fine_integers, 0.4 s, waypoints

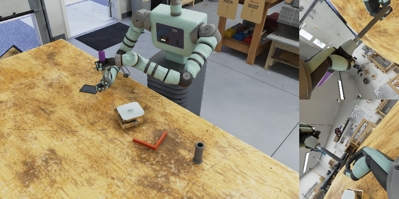R 541 -151 149, 36 90 26, 93 -37 0, 0, tips 15 33 90, 16 44 92, 6 37 59. L 589 -164 305, 96 -28 -6, 29 96 5, 0, tips 30 -54 86, 16 -30 60, 4 -29 59. Base. Camera 1424 748 1026, -65 -45 -61, -56 83 0
54130,-15123,14946,-12449,-8442,-16310,0,1453,3328,9038,1589,4354,9150,569,3689,5912,58897,-16380,30467,2727,16123,-1866,0,2983,-5403,8617,1647,-2972,6010,432,-2867,5948,0,0,0

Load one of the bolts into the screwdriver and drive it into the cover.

54122,-15071,14960,-12571,-8440,-16294,0,1468,3471,9019,1645,4237,9049,560,3683,5988,58797,-16383,30375,2738,16172,-1857,0,2887,-6383,8013,1757,-3866,4406,402,-3768,4652,3,16,0
